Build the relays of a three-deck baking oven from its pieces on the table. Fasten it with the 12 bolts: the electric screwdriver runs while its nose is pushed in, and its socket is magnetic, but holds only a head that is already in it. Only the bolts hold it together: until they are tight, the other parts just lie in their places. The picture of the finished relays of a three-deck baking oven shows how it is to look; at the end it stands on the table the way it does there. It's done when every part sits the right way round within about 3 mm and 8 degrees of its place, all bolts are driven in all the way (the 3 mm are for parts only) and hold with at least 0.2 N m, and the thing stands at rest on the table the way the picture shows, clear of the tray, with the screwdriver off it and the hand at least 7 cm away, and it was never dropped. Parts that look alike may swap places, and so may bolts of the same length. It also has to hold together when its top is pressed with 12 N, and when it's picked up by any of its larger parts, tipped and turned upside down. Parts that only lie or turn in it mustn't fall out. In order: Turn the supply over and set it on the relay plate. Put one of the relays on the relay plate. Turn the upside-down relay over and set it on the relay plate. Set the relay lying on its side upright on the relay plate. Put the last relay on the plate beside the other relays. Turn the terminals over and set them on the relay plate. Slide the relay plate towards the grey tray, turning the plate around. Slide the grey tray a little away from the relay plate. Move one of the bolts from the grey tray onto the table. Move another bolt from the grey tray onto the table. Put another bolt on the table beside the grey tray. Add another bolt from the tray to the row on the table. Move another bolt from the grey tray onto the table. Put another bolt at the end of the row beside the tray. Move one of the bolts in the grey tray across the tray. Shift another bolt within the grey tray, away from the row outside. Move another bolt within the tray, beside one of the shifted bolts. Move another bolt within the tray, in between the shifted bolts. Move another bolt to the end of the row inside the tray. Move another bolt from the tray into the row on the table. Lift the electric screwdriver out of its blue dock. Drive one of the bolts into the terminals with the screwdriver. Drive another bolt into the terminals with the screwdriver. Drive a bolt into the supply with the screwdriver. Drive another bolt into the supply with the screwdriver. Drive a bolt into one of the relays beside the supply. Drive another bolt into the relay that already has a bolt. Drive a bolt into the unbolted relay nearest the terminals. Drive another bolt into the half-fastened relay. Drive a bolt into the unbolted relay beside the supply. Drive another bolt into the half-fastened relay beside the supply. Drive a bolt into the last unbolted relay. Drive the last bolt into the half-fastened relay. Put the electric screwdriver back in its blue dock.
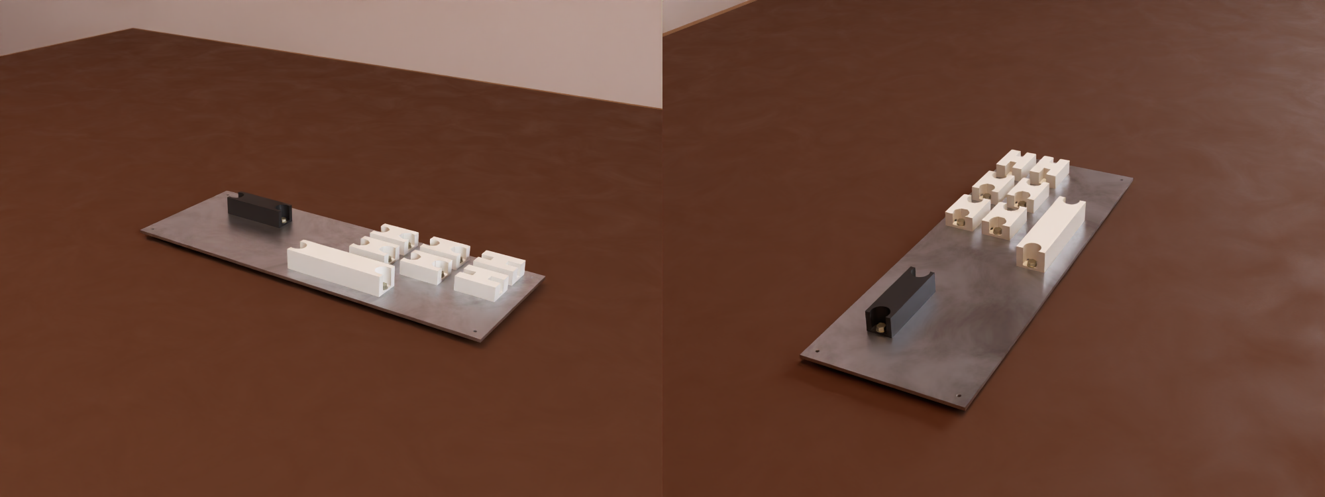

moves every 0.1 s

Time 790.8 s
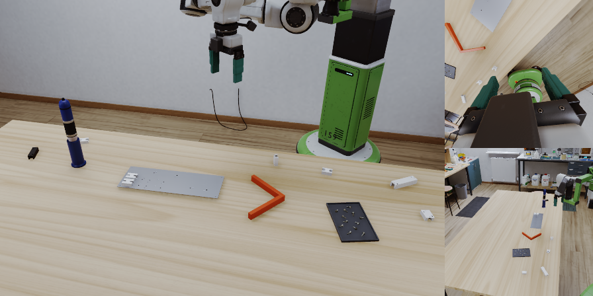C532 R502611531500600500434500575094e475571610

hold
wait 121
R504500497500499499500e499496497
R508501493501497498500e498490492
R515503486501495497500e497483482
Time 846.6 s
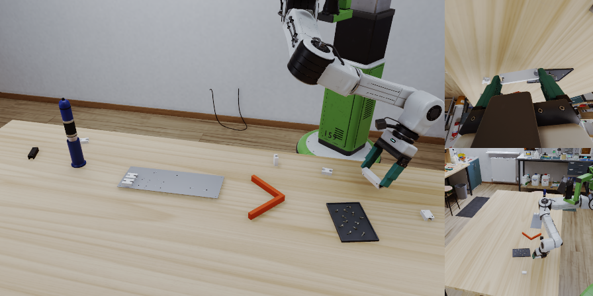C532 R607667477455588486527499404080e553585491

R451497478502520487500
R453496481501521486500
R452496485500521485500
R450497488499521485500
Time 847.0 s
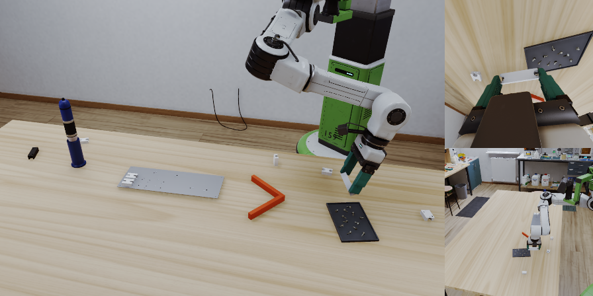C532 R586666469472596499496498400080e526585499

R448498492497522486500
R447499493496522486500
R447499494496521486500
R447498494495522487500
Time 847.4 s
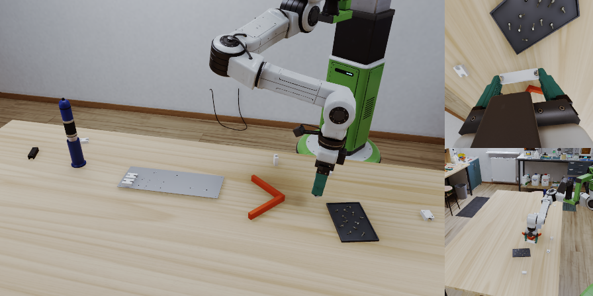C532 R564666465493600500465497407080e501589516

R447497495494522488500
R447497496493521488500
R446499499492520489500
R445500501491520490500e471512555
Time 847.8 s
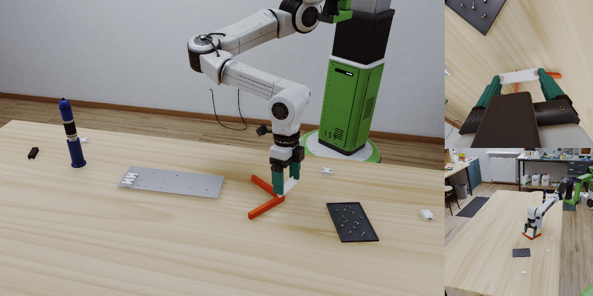C532 R541665464509599489437497422080e485595538

R446501504491520491500
R446502506491520492500
R447502509490519493500
R447502513490518494500e491515556
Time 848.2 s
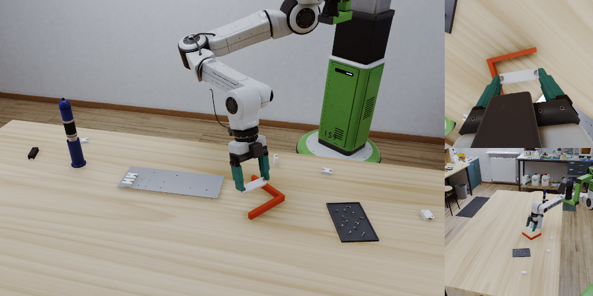C532 R518665467516595472417497444080e477601562

R449501517491517495500
R452501521492516495500
R454502525492515496500
R453503529491515497500e507513555
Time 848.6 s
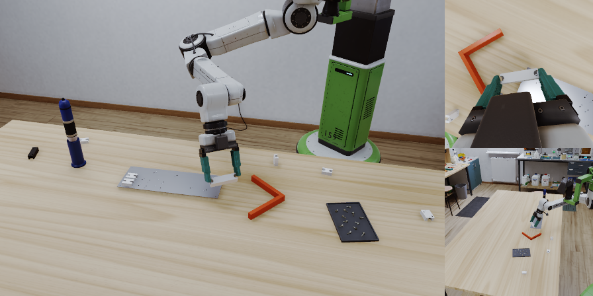C532 R498666475514589457406498466080e476608585

R453503530491515497500
R451501529491515497500
R451502527491516498500
R451503525490517499500
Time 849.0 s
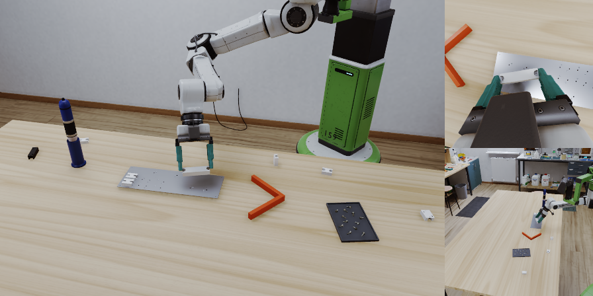C532 R477667488506582443401499488080e482613607

R454506522490517499500e520521532
R456507519490517500500
R463508514491515500500
R472508510493511500500
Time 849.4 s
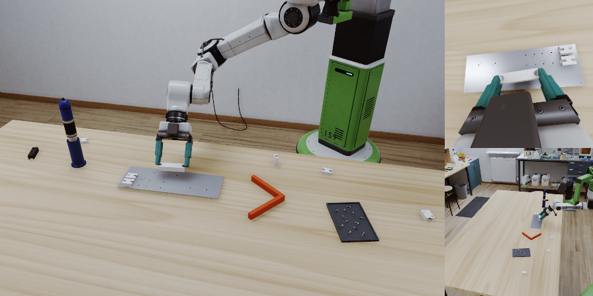C532 R459670496491573432401500512080e491623617

R483506505496506500500
R492504502498503501500
R498502501
hold
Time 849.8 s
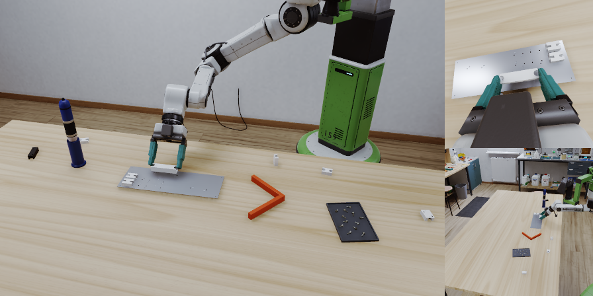C532 R454672497487570430402500518080e494627618

hold
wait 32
R500500500
R500502500501500500500
R500505501
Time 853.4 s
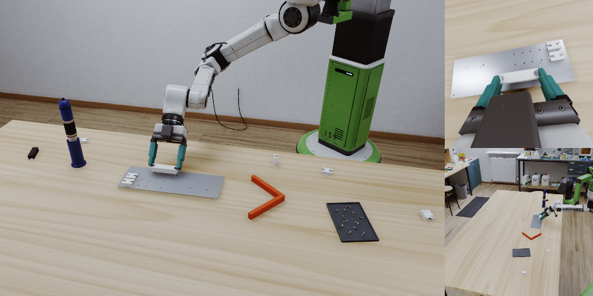C532 R455673497487571431402499518080e494626618

R500507501
R500507500
R500505499
R501503499
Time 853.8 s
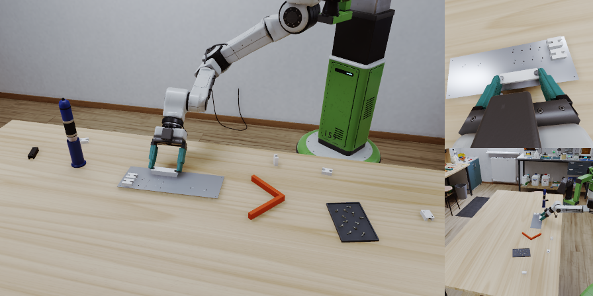C532 R454676497487571431402499518080e494628617

R501503500
hold
R500503500
R501504500
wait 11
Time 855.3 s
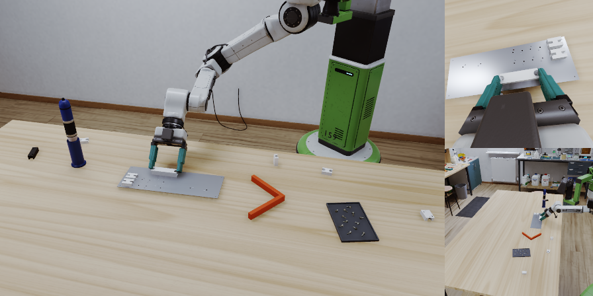C532 R454676497487570430402499518080e495628618

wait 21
R501504501
hold
hold
R501504502
hold
R501504501
hold
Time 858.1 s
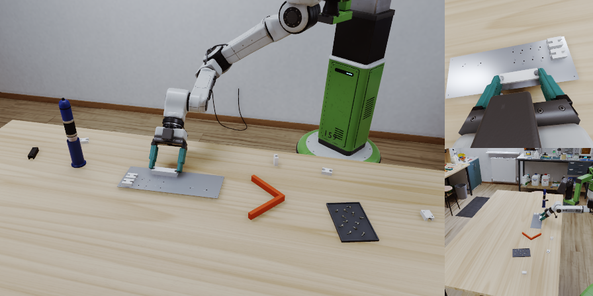C532 R455676498486570430402499518080e495628618

R501503500
hold
R502504500
hold
R501503501
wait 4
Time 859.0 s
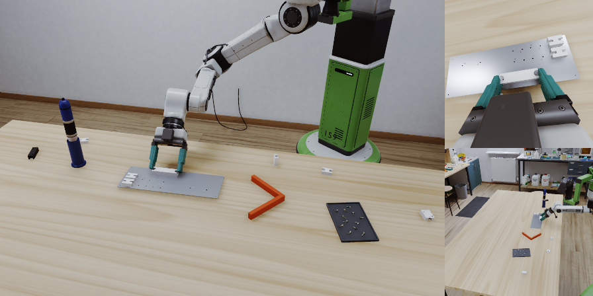C532 R455676498487571430402499518080e495628618

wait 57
R500502500501500500514
R500502500501500500508
hold
R501502500500500500500
hold
R501501499
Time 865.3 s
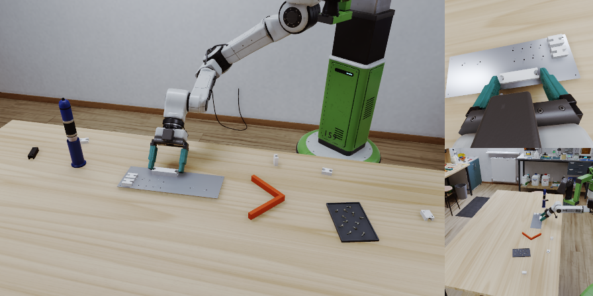C532 R455676498487571430402500518088e495628618

hold
R500498499e497496500
R500494499
R500486499
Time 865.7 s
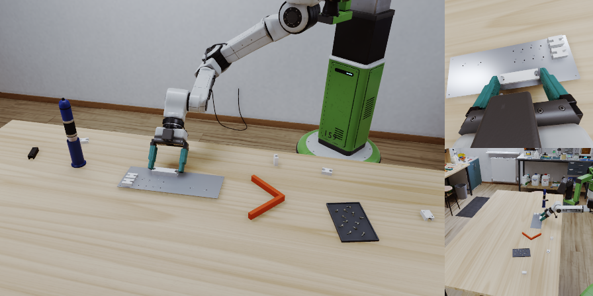C532 R455676498487571431402500518088e494627618

R499479500
R499475500
R500474499
R501479499
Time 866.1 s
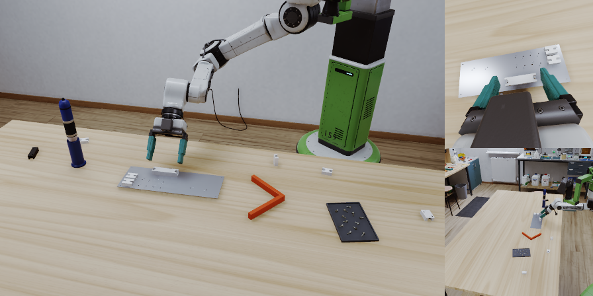C532 R455666497487571431402499518088e492623619

R501486500
hold
R500498500
hold
hold
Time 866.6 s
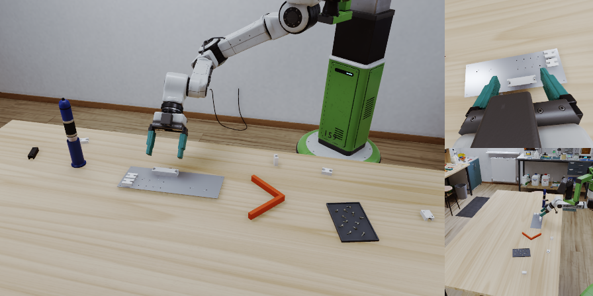C532 R455662497487571431402499518088e491621619

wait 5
B501499500
B506498500
B513495500
B520492500
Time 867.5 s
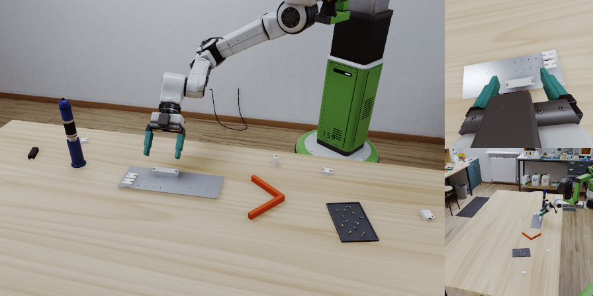C532 R452662496487571431402499518088e488621618

B526490500
B530488500
B534486500
B537485500
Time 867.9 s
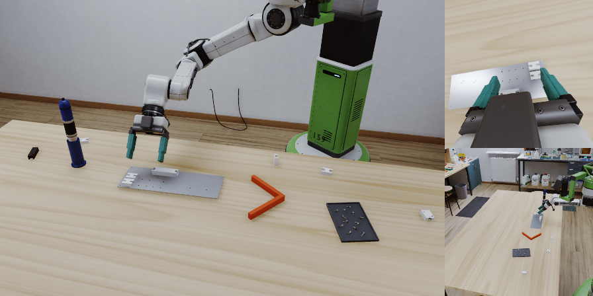C532 R439662492487571431402499518088e474621614

B538486500
B536486500
B534486500
B530488500
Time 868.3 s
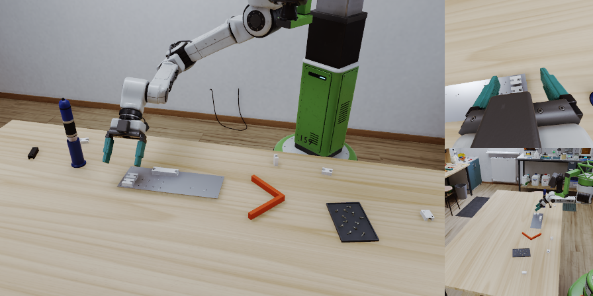C532 R423662486487571431402499518088e458621608

R500500500 B525490500
B519493500
B512495500
hold
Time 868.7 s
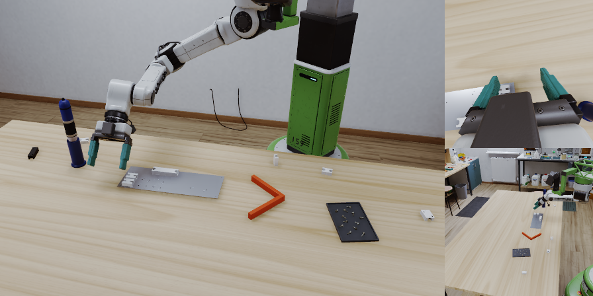C532 R414662483487571431402499518088e450621605

hold
hold
hold
hold
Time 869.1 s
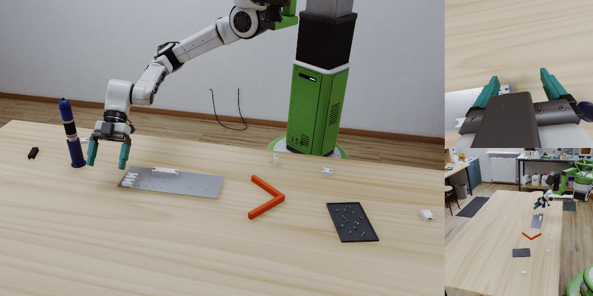C532 R414662483487571431402499518088e449621605

hold
hold
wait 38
R500497501500500500460
R499492502501500500460
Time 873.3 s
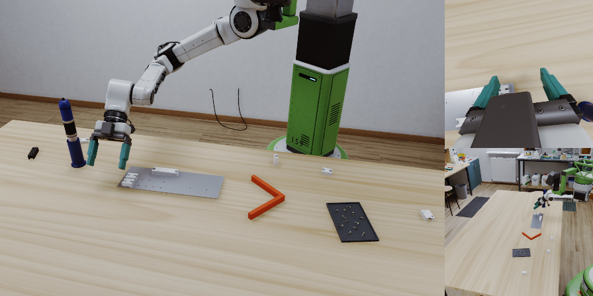C532 R414662483487571431402499518088e450621605

R498483503503499500460
R498473504505498501500
R496463506506498501500
R494455509507498501464
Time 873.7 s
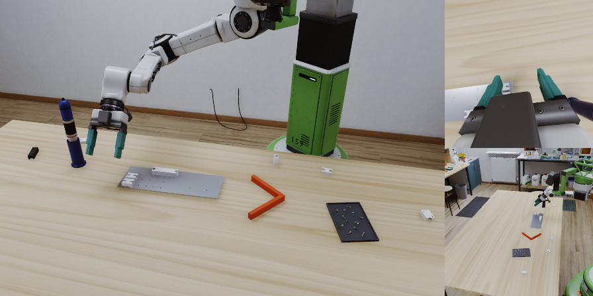C532 R413652485487575435401497516071e445612605

R492451513508497500500e483448503
R491450516508497500500
R489451520508497501500
R487453523509497501500e494451506
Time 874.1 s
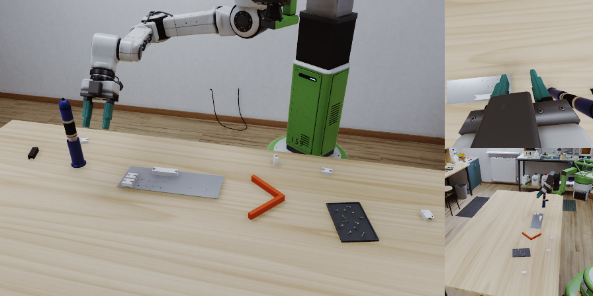C532 R409631492489582443401495512044e439591607

R483457527509497500500
R481463531508497500500
R478470536508497500500e504468509
R476478539509496500500
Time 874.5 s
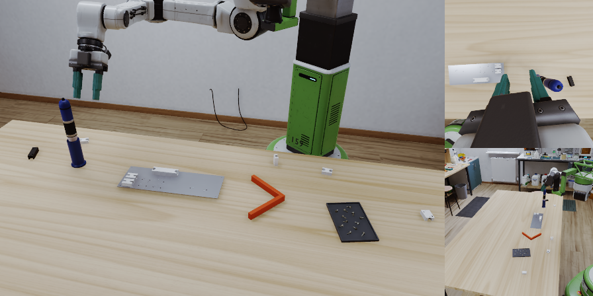C532 R401615505491588453400493507044e440575611

R474487542509496500500
R474499544509497500500
R474508543508497500500e505495508
R476518540508497500500
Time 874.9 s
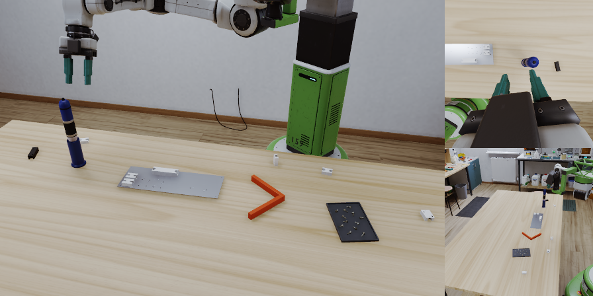C532 R390614523493593464400493501044e442570615

R478527536509497500500
R480532533509497500500
R482539529508497499500e499511498
R485544525508497499500
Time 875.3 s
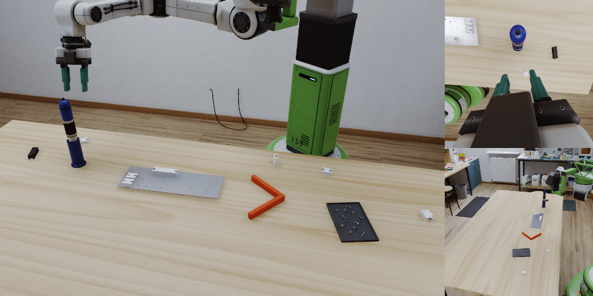C532 R382627537496597475400494495044e442574615

R487547521509496500500
R489547518509496500500e496516492
R491550515508497500500
R492551514508497499500
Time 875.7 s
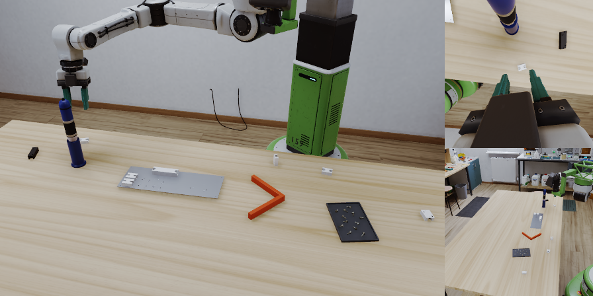C532 R377647545498599487401496489044e440582612

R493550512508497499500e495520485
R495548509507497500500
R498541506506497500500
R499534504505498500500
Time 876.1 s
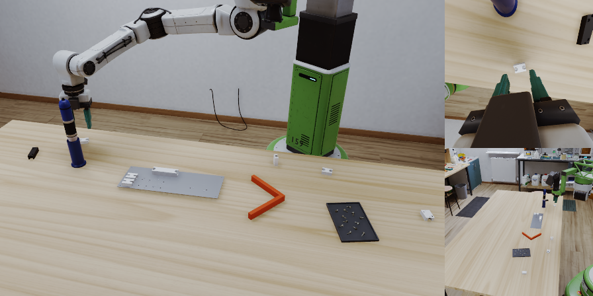C532 R375668549500600497401500484044e438591606

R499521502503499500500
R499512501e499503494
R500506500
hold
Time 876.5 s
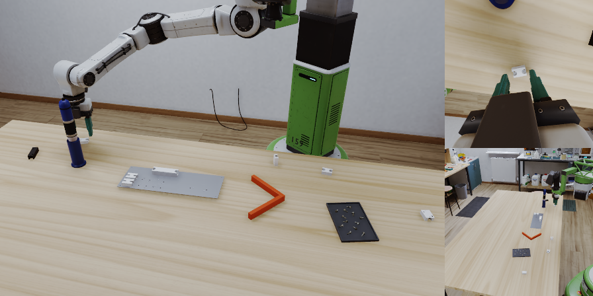C532 R374674550500600500401500483044e438593603

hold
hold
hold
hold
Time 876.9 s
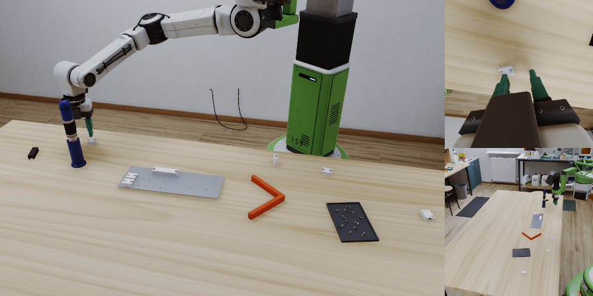C532 R374674550500600500401500483044e438593603

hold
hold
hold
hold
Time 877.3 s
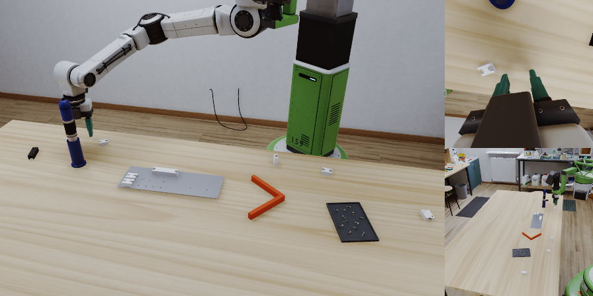C532 R374674550500600500401500484044e438593603

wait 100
R500498500
R502495499501499500500
R509493499501498500500
R518493498500496500500
